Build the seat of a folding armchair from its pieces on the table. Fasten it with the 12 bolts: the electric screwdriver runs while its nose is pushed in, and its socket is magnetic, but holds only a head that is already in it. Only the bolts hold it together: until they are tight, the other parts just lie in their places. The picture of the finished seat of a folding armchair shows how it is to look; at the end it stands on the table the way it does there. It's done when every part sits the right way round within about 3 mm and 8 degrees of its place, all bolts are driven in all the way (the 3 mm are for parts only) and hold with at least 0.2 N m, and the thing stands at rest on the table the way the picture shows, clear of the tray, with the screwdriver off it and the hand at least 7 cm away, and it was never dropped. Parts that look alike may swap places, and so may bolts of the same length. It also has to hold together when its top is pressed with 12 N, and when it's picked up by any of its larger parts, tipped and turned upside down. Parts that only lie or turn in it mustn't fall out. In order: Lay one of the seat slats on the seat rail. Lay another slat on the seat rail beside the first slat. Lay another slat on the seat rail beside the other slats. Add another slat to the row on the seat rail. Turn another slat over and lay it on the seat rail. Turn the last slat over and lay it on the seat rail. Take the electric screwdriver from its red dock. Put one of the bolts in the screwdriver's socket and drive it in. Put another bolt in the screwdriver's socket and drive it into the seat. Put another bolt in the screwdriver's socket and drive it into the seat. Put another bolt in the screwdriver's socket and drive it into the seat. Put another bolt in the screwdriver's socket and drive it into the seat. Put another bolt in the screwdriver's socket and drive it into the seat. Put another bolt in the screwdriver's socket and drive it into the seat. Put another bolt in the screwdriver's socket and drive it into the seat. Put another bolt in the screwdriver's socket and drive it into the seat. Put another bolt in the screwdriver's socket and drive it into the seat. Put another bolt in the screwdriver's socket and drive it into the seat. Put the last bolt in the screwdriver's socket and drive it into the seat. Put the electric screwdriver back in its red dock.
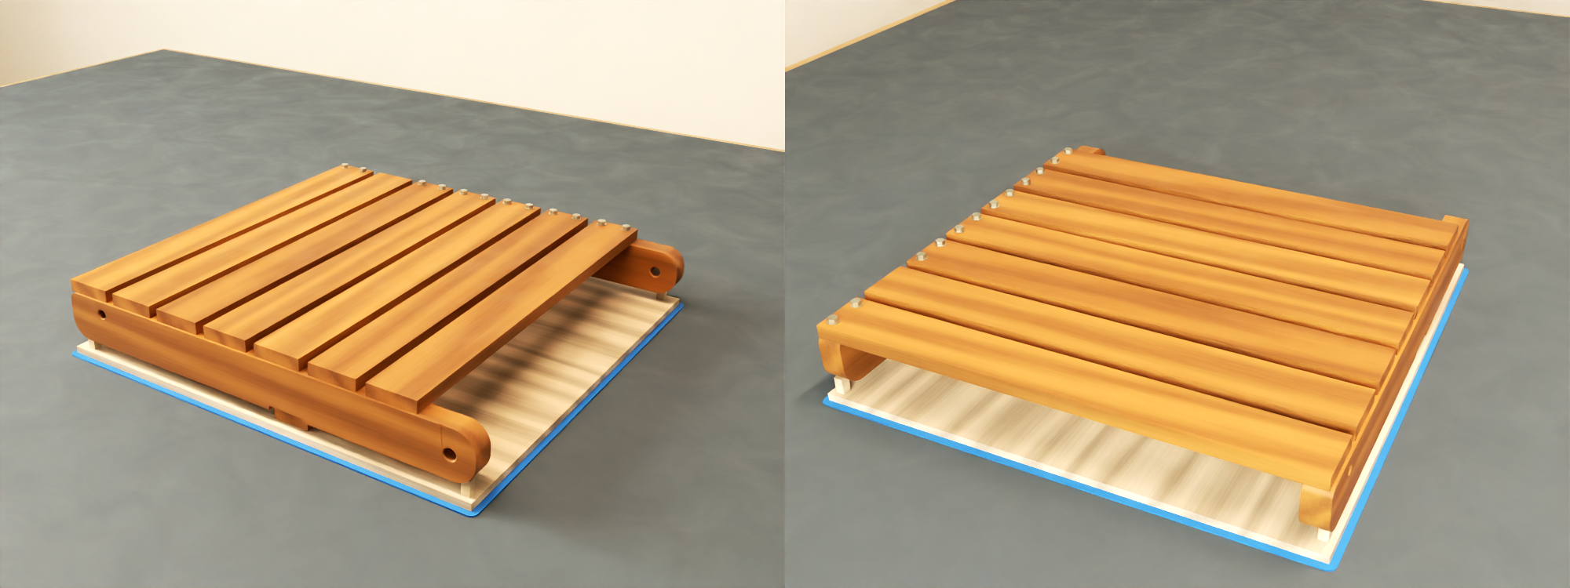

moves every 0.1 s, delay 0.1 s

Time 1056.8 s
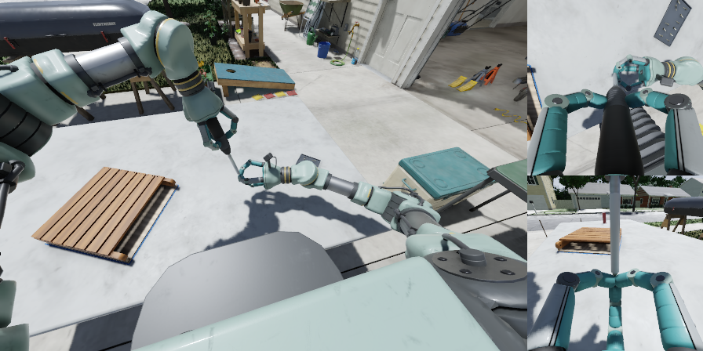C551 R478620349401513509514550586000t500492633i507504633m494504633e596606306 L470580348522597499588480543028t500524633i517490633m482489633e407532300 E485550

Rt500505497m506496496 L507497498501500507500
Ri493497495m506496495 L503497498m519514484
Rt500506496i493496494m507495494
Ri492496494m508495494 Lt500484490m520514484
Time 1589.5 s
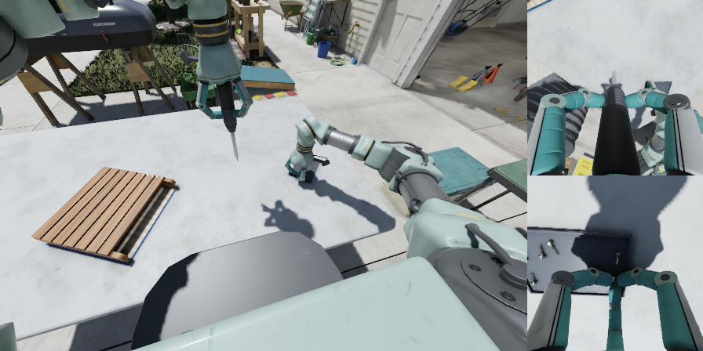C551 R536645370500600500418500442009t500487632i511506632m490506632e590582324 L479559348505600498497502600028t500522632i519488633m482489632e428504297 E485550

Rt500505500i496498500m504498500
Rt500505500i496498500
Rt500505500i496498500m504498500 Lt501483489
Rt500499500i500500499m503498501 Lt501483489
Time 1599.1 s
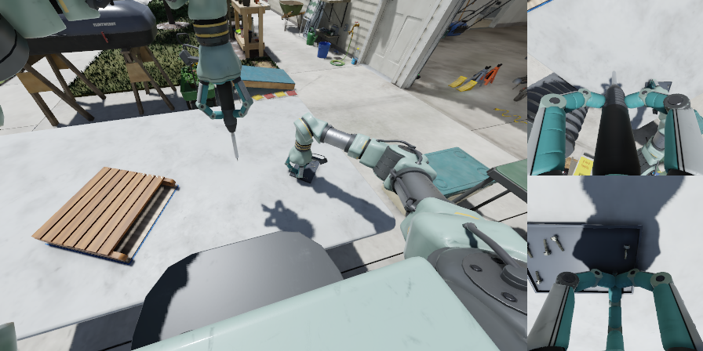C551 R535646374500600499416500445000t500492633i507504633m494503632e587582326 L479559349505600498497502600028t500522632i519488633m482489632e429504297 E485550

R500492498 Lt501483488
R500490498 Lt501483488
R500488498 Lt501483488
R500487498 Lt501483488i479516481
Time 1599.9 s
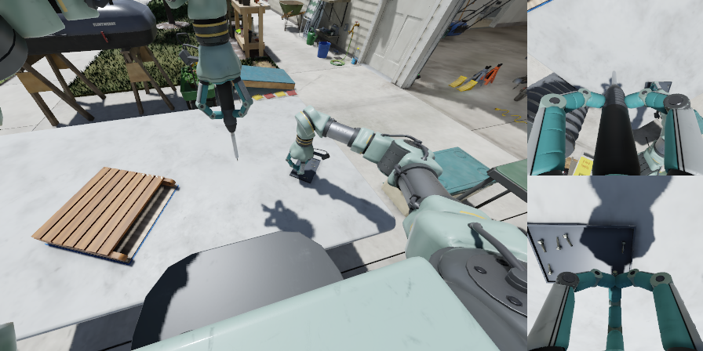C551 R536639373500600499416500445000t500492633i506504633m494503632e589578327 L479559348505600498497502600028t500522632i520489633m482489632e428504297 E485550

Lt501483488i478516481
Lt501483488i479516481
Lt501483488
Lt501483488
Lt501483488i478516480
Lt501483488
Lt501483488i478516481
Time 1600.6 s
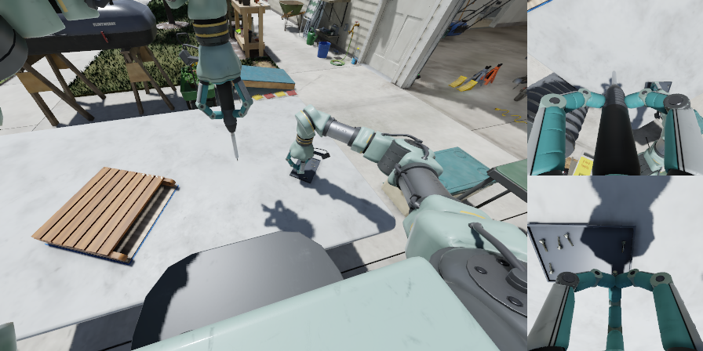C551 R536639373500600499416500445000t500492633i506504633m494503632e589578327 L479559348505600498497502600028t500522632i520489633m482489632e428504297 E485550

Lt501483488
Lt501483488
Lt501483488
Lt501483488
Lt501483488
Lt501483488
Lt501483488
Lt501483488
Lt501483488
Lt501483488
Lt501483488
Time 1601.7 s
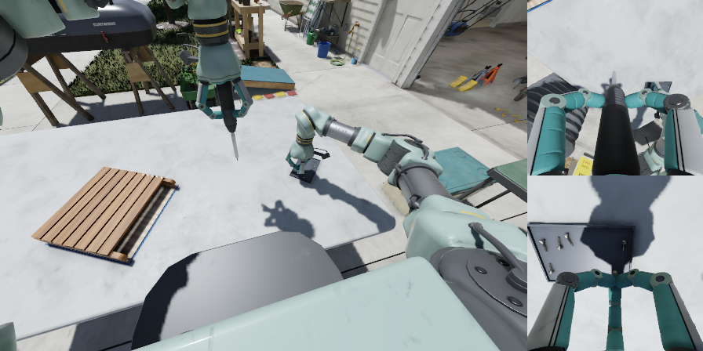C551 R536639373500600499416500445000t500492633i506504633m494503632e589578327 L479559348505600498497502600028t500522632i519489633m482489632e428504297 E485550

Lt501483488
Lt501483488
Lt501483488
Lt501483488
Lt501483488
Lt501483488
Lt501483488
Lt501483488
Lt501483488
Lt501483488
Lt501483488
Lt501483488
Lt501483488
Lt501483488
Lt501483488
Lt501483488
Lt501483488
Lt501483488
Lt501483488
Lt501483488
Lt501483488 B500501499
Lt501483488 B496507490
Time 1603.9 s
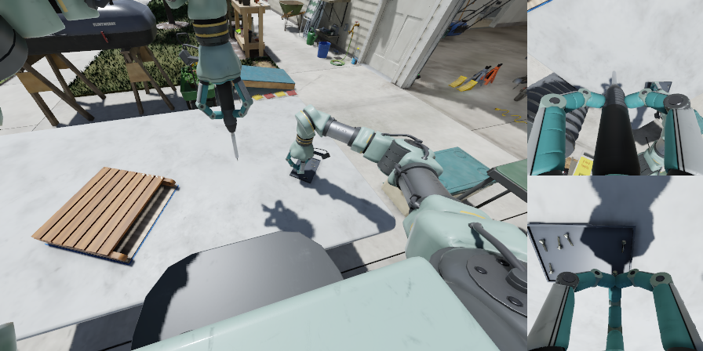C551 R536639373500600499416500445000t500492633i506504633m494503632e589578327 L479559348505600498497502600028t500522632i519489633m482489632e428504297 E485550

Lt501483488 B491518473
L498497495501500500500t501483488 B485529455
Lt501483488 B482538444
Lt501483488 B480541440
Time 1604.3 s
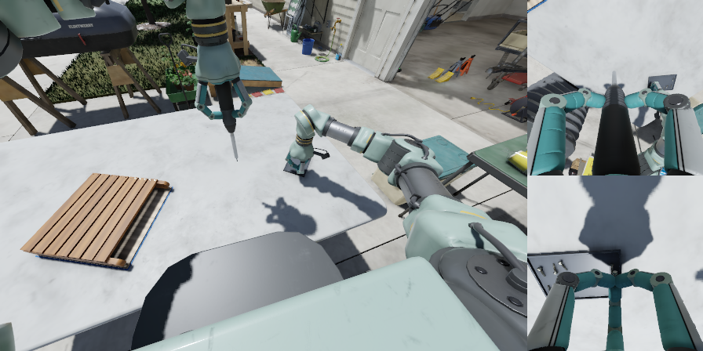C551 R535639372500600499416500445000t500492633i506504633m494503632e587578329 L478559347505600498497502600028t500522632i519489633m482489632e427504295 E485550

Lt501483488 B481538443
Lt501483488 B485531454
Lt501483488 B490520470
Lt501483488
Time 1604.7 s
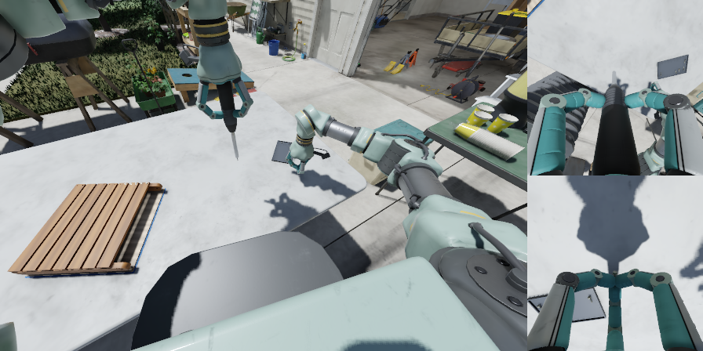C550 R536638374501600500416500445000t500492633i506504633m494503632e589578330 L479558349505600499498501600028t500522632i519489633m482489632e429504299 E485550

R502500501 Lt501483488
Lt501483488
Lt501483488
Lt501483488
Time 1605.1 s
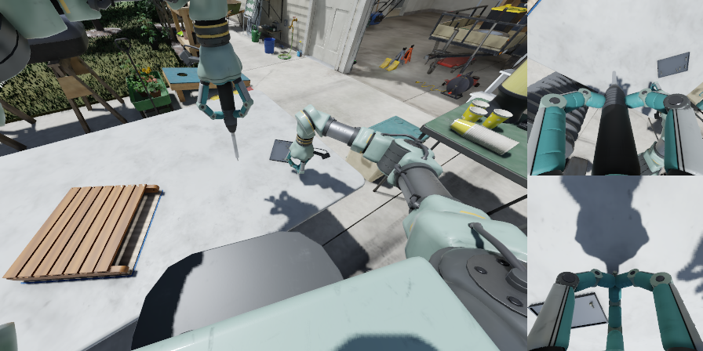C551 R535639373500600499416499445000t500492633i506504633m494503632e588578326 L479559348505600498497502600028t500522632i519489633m482489632e428504296 E485550

Lt501483488
Lt501483488
Lt501483488
Lt501483488
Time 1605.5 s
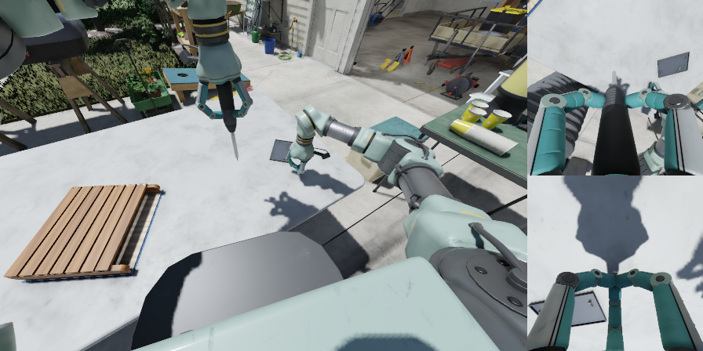C551 R536638373500600499416500445000t500492633i506504633m494503632e589578327 L479558348505600499497501600028t500522632i519489633m482489632e428504297 E485550

Lt501483488
Lt501483488
Lt501483488
Lt501483488
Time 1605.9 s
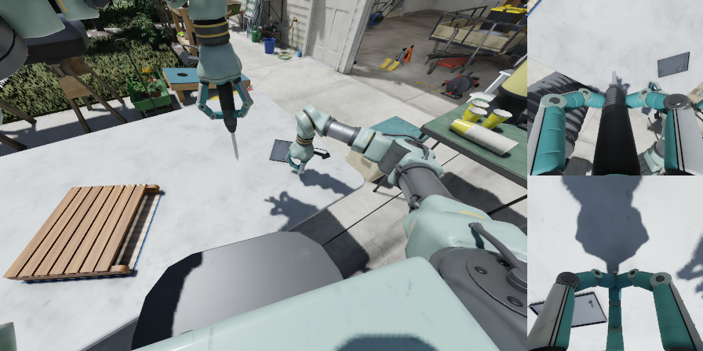C551 R536639373500600499416500445000t500492633i506504633m494503632e589578327 L479559348505600499497502600028t500522632i519489633m482489632e428504297 E485550

Lt501483488
Lt501483488
Lt501483488 E502500
Lt501483488 E518500
Lt501483488 E545500
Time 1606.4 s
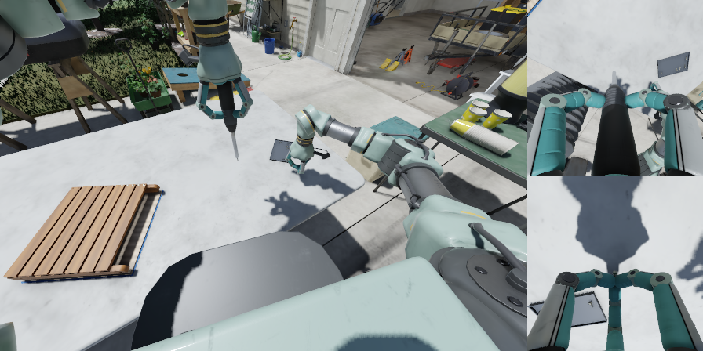C551 R536639373500600499416500445000t500492633i506504633m494503632e589578327 L479559348505600499498502600028t500522632i519489633m482489632e428504297 E485550

Lt501483488 E579500
Lt501483488 E610500
Lt501483488 E633500
Lt501483488 E644500
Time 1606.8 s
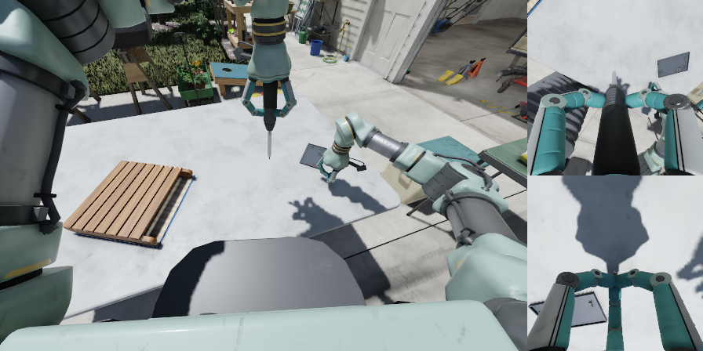C551 R573639358500600499404500470000t500492633i506504633m494503632e612578299 L512559350504600497525502597028t500522632i519489633m482489632e449504314 E501550

Lt501483488 E643500
Lt501483488 E630500
Lt501483488 E605500
Lt501483488 E571500
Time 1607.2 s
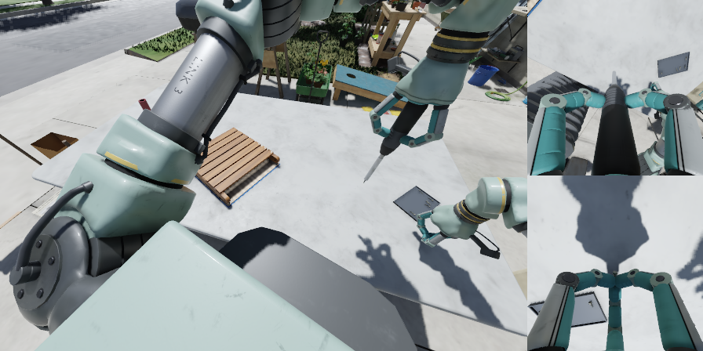C550 R633639293499600499405500530000t500492633i506504633m494503632e630578223 L578559321502600495576502565028t500522632i519489633m482489632e506504328 E536550

Lt501483488
Lt501483488
Lt501483488
Lt501483488
